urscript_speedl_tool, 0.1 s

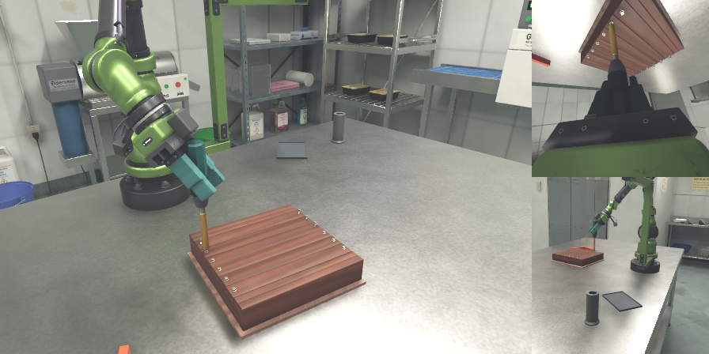R -92 253 535, 61 78 -12, 20 0 98, 33. Camera 432, -1 41 91, 100 2 0

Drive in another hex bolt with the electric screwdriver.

speedl(in_tool([-0.007, 0.000, -0.008, 0.00, 0.00, 0.00]), a=5)
rq_move(254)
